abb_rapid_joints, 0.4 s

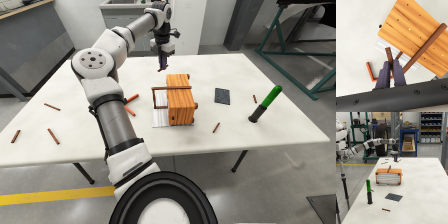R joints -32 112 92 65 70 97 9, 855 -27 240, 0 0 -100, -69 -72 0, 9. Torso joints 555. Base. Head -4 49. Camera 248 -6 583, 65 -5 -76, -8 -100 0
MoveAbsJ [-31.9,111.5,91.8,65.5,69.6,97.2,9.2], vmax, fine, tool0;
g_MoveTo 8.9;
Set_torso [554.9];
Set_base [0.0,0.0,0.0];
Set_head [-4.4,49.1];

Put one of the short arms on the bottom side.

MoveAbsJ [-23.7,109.9,93.5,59.5,71.0,97.0,9.4], vmax, fine, tool0;
g_MoveTo 6.6;
